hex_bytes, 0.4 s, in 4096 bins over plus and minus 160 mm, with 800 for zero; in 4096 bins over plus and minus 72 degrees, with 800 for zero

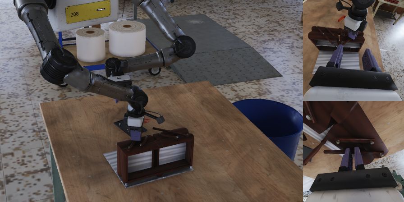R -39 994 1594, 1 100 0, -13 0 -99, 10. L -93 900 1749, 32 36 -88, -94 1 -34, 54. Base. Camera 1174, 1 46 89, 100 -2 0

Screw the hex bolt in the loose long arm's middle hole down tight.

8037FE8028097F963DFFE8008008008008008006CE800800800
